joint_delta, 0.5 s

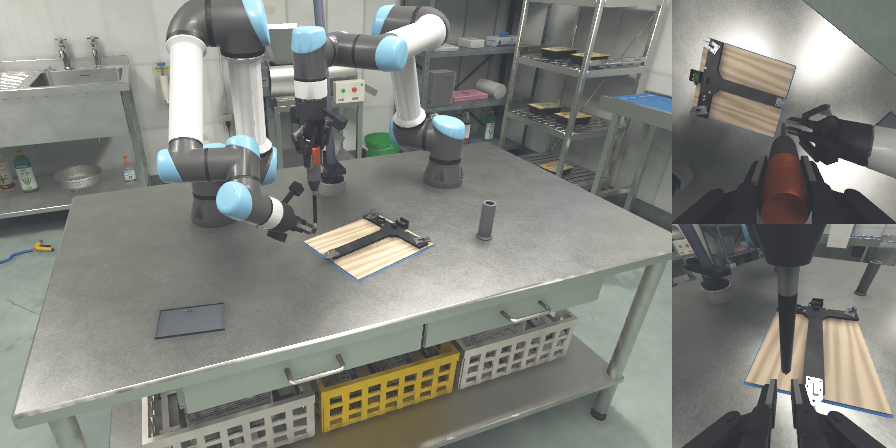R joints -13 9 124 91 54 32, 407 -217 101, -40 70 -59, 87 50 0, 15. L joints 51 26 66 93 91 86, 393 -190 290, 2 1 -100, 57 -82 0, 35. Camera 1451 -522 700, -82 31 -48, 35 94 0

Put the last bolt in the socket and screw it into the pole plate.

R450494454508607438500 L461474527507497222465
